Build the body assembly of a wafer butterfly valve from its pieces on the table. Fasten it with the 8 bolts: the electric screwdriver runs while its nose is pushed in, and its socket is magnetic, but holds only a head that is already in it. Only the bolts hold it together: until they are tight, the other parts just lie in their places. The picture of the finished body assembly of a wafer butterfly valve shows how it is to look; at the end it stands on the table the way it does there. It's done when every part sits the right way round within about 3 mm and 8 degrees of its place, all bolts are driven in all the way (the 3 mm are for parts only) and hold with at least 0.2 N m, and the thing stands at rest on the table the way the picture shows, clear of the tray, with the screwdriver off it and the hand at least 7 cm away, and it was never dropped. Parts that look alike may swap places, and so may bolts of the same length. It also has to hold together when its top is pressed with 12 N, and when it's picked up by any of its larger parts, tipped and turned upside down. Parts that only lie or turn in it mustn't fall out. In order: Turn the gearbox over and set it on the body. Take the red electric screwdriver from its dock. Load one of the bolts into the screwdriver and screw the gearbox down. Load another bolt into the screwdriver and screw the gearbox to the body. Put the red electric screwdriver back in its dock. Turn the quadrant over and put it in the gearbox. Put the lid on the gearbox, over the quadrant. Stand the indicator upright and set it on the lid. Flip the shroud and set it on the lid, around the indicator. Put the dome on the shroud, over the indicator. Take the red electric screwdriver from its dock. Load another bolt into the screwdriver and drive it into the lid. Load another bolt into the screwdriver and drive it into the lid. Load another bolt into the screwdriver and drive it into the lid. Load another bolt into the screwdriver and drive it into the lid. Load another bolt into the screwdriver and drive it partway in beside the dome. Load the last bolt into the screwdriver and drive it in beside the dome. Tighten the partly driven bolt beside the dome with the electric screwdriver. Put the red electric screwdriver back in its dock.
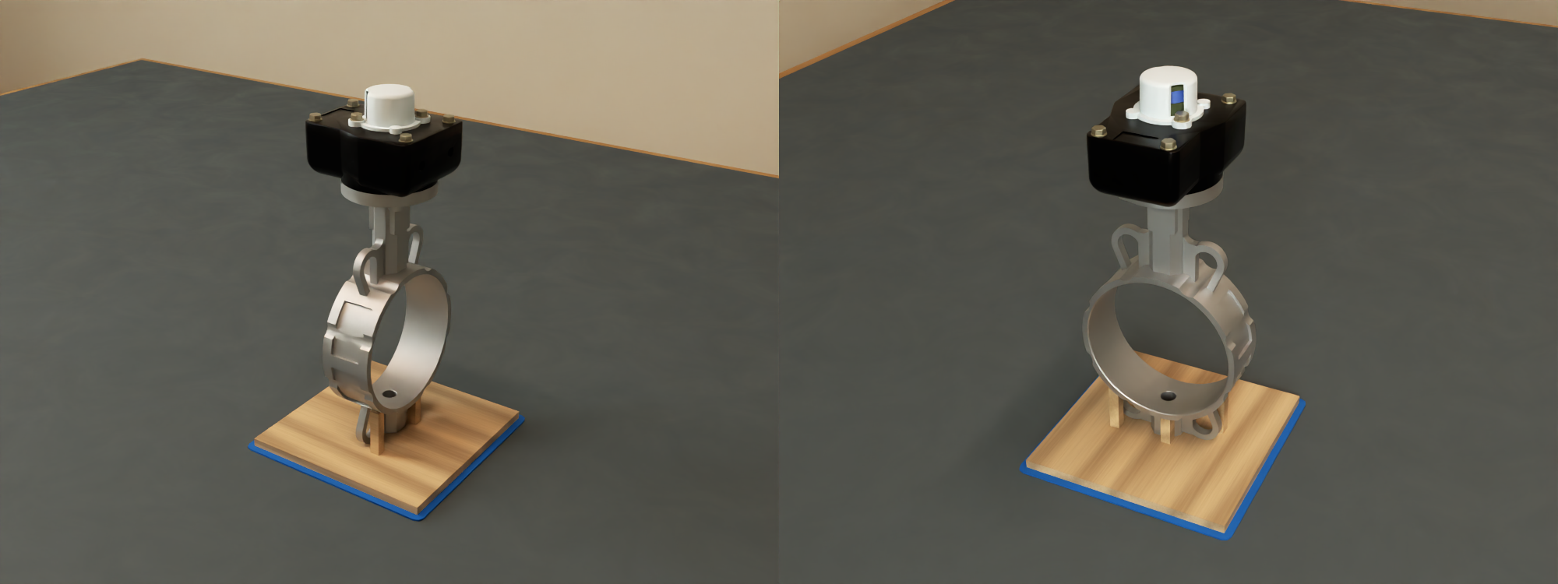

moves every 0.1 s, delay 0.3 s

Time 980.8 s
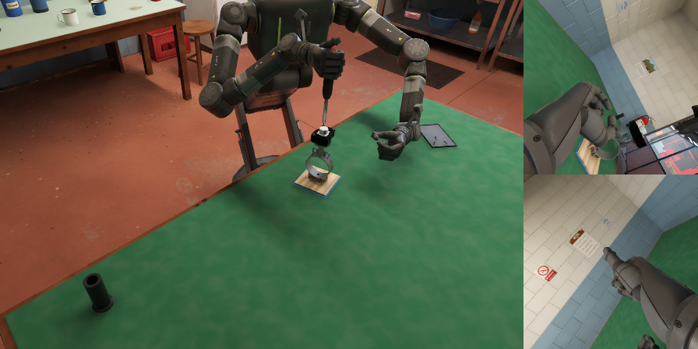C539 R563602500595492470469489406000t566595580i522541570m505537567r489536567l471547573e464657541 L587667497406475478478498598004t518466606i518439608m506456574r490460566l479461560e639641595

R500499501e497497499
R500499502
hold
R499499502
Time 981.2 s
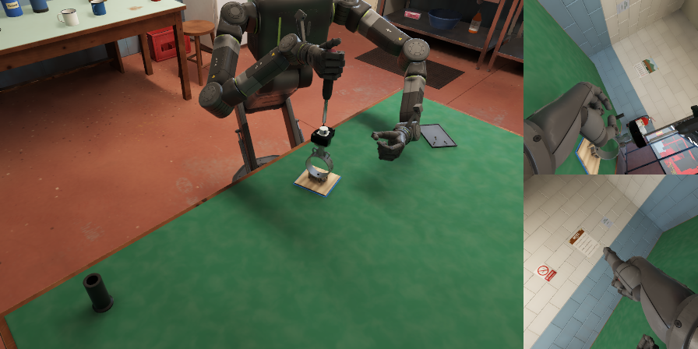C539 R563602500595492470469489405000t566595580i522541570m505537567r489536567l471547573e463657541 L587667497406475478478498598004t518466606i518439608m506456574r490460566l479461560e639641595

R498499501500499501500
hold
hold
R500499501
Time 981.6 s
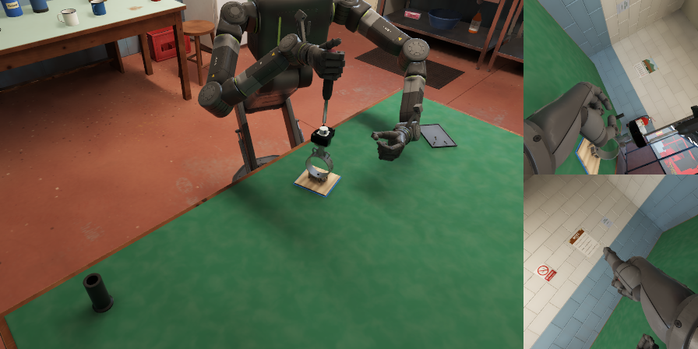C539 R563602500595492470469489405000t566595580i522540570m505537567r489536567l471547573e463657541 L587667497406475478478498598004t518466606i518439608m506456574r490460566l479461560e639640595

hold
R500500501
hold
R499500502
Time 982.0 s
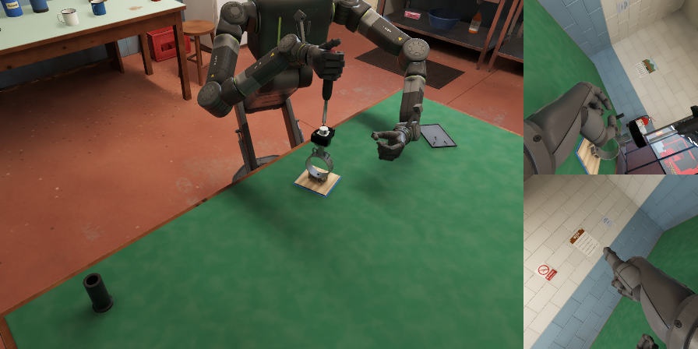C539 R563602500595492471470489405000t566595580i522540570m505537567r489536567l471547573e462657541 L587667497406475478478498598004t518466606i518439608m506456574r490460566l479461560e639640595

R499500502
R499501501
hold
R499500501
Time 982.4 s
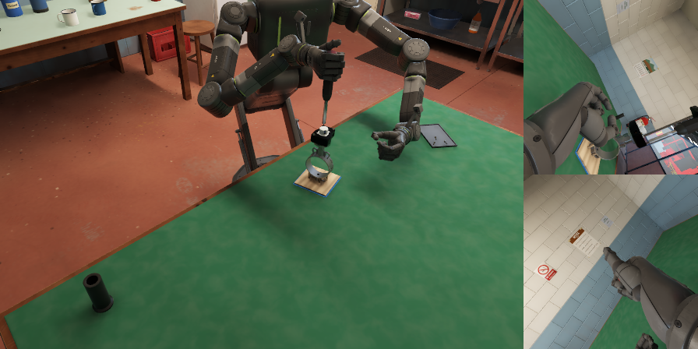C539 R563603500595492471470489405000t566595580i522540570m505537567r489536567l471547573e462657541 L587667497406475478478498598004t518466606i518439608m506456574r490460566l479461560e639640595

hold
R499500501
hold
R499500501
hold
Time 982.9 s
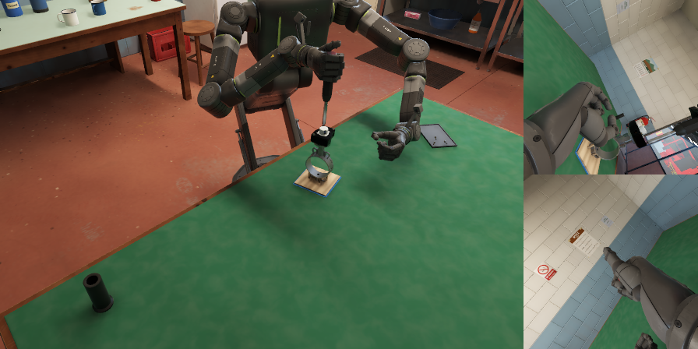C539 R563604500595492471470489405000t566595580i522540570m505537567r489536567l471547573e462657542 L587667497406475478478498598004t518466606i518439608m506456574r490460566l479461560e639640595

R499500501
R499501501
R499498501
hold
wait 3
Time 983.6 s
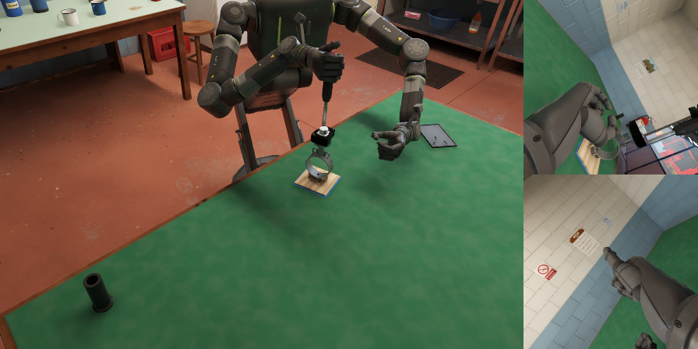C539 R563604501595493471470489405000t566595580i522540570m505537567r489536567l471547573e462658542 L587667497406475478478498598004t518466606i518439608m506456574r490460566l479461560e639640595

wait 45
R499499501 L500498501
R500500501 L502492501501500503500
R500502501 L505485500503499506500
R500503501 L512479498506498514500
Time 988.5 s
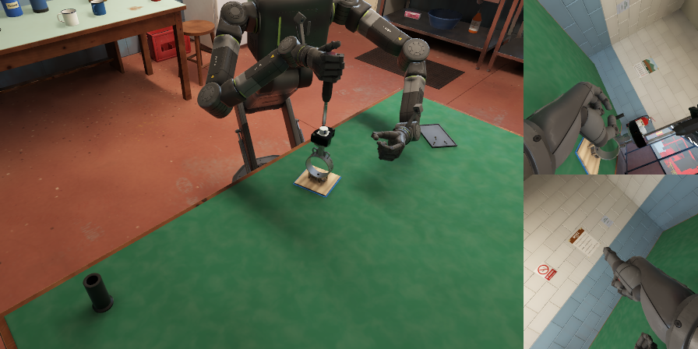C539 R563604500595492471470489405000t566595580i522540570m505537567r489536567l471547573e462658542 L587667497406475478478498598004t518466606i518439608m506456574r490460566l479461560e639640595

R500504500 L518477497509497521500
R500504500 L524477496510497527500
R500504500 L527478496511497529500
L530479497511497531500
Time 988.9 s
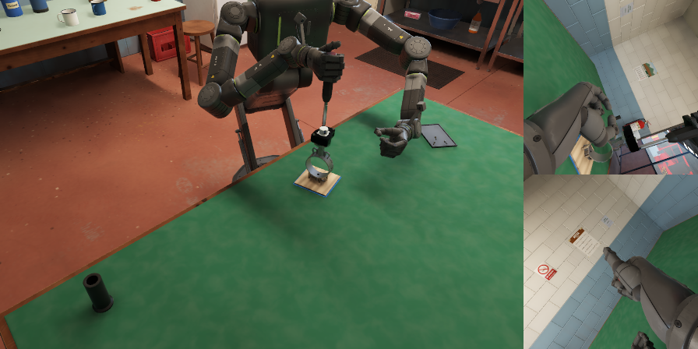C539 R563604501595493471470488405000t566595580i522540570m505537567r489536567l471547573e462658542 L590662496409467476477492597004t518466606i518439608m506456574r490460566l479461560e641639596

L531481498510497531500
L533482498509498531500
L534484498508498531500
R499503500 L534486499507498532500
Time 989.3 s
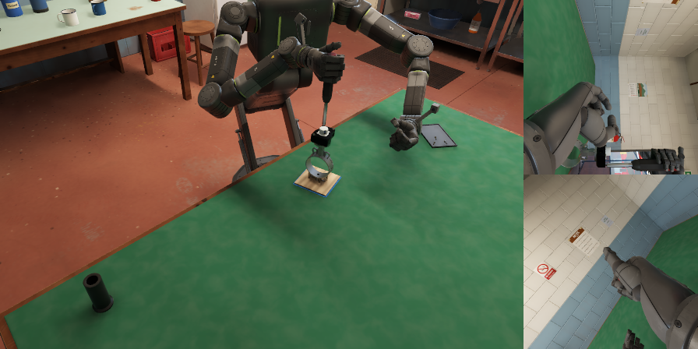C539 R563605501595493471470488405000t566595580i522540570m505537567r489536567l471547573e462658542 L600654494425442467480472594004t518466606i518439608m506456574r490460566l479461560e644639600

L534489501506498532500
L534490502505498532500
L535492503505498532500e506499509
R499503500 L534495504504499533500
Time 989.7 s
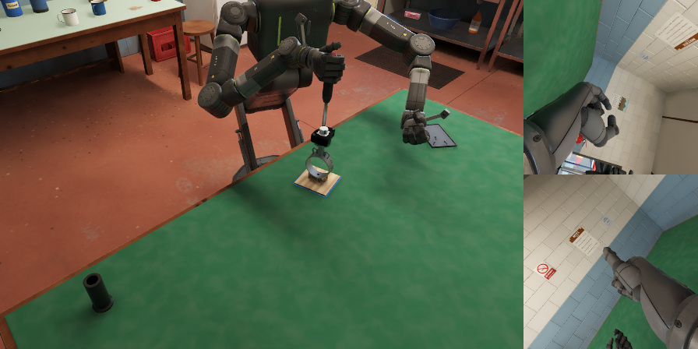C539 R563605501595493471470488405000t566595580i522540570m505537567r489536567l471547573e462658542 L615646493457421457493455589004t518466606i518439608m506456574r490460566l479461560e646640604

L535497505503499533500
L533500507502498533500
L534502508501497534500
R498503500 L532505509500497534500
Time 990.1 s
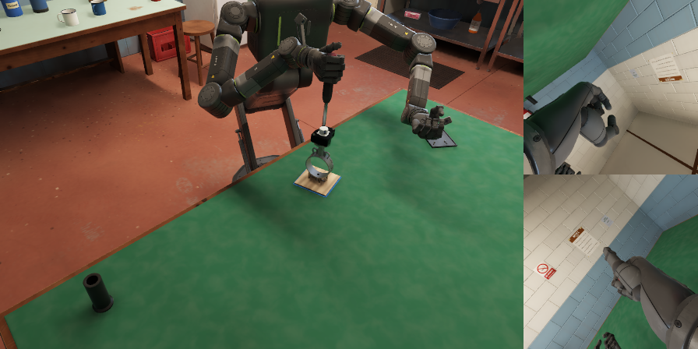C539 R563605501595493471470488405000t566595580i522540570m505537567r489536567l471547573e462658542 L631643494497413450514450586004t518466606i518439608m506456574r490460566l479461560e649640609

L532506509499497534500
L530508510498497534500e504501510
R499503500 L528510512497497534500
L527511513496496534500
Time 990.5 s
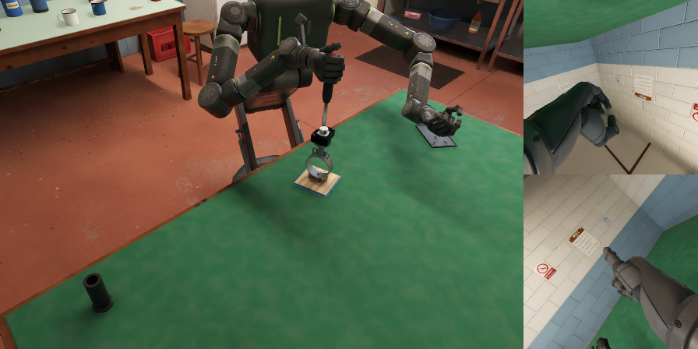C539 R563605501595493471470488405000t566595580i522540570m505537567r489536567l471547573e462658542 L649645497543425449535462586004t518466606i518439608m506456574r490460566l479461560e650642614

L526513514496495534500
L523515516495494534500
R498503500 L521515517494494534500e503501511
L519516518492493534500
